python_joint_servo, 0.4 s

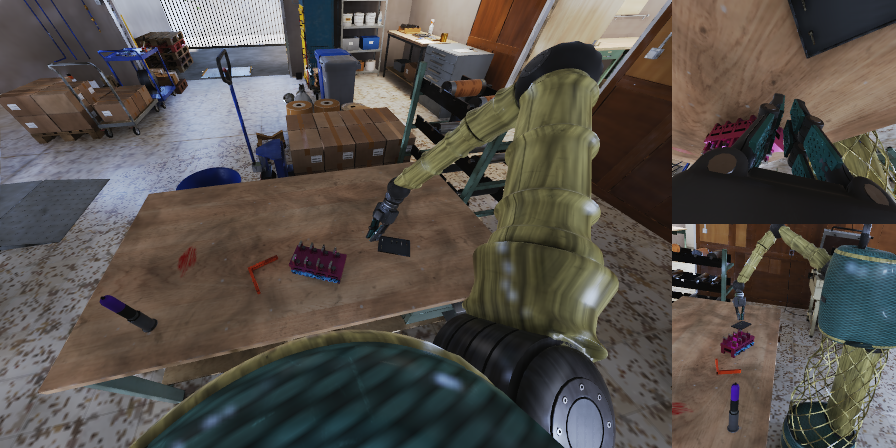R joints 128 49 1 103 -19 -36 -119, 599 -460 878, -8 42 -90, -99 -16 1, 12. Torso joints 765. Base. Head -27 47. Camera 121 -37 1613, 61 -31 -73, -45 -89 0
arm.servo_j([2.226, 0.858, 0.010, 1.797, -0.339, -0.627, -2.072])
arm.gripper.move(0.012)
torso.move(0.765)
base.move(0.000, 0.000, 0.000)
head.move(-0.471, 0.819)

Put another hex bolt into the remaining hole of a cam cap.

arm.servo_j([1.971, 0.952, 0.224, 1.466, -0.356, -1.107, -2.497])
torso.move(0.764)
